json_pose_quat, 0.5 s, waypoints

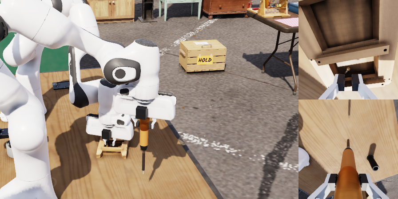R 432 -402 297, 0 1 -100, 87 -50 0, 34. L 372 -85 42, -1 0 -100, 86 -50 0, 11. Camera 111 -1511 940, 26 86 -43, 96 -28 2
{"right": {"position": [0.432, -0.402, 0.297], "rotation": [0.003, -0.866, -0.501, -0.002], "gripper": 0.034}, "left": {"position": [0.372, -0.085, 0.042], "rotation": [0.001, -0.867, -0.498, 0.003], "gripper": 0.011}}

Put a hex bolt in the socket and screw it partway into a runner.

{"right": {"rotation": [0.004, -0.866, -0.501, -0.001], "gripper": 0.000}, "left": {"position": [0.374, -0.084, 0.016], "rotation": [0.000, -0.872, -0.489, 0.003]}}
